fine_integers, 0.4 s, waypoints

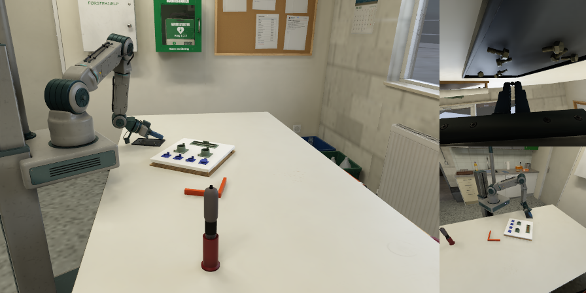R 544 245 30, 84 -24 -49, 27 96 0, 6. Base. Camera -253 -1186 569, 60 72 -34, 77 -64 2
54367,24477,2956,2891,20693,-1645,607,0,0,0

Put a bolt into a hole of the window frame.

56838,16857,7033,7830,22657,-3006,7,0,-2,0
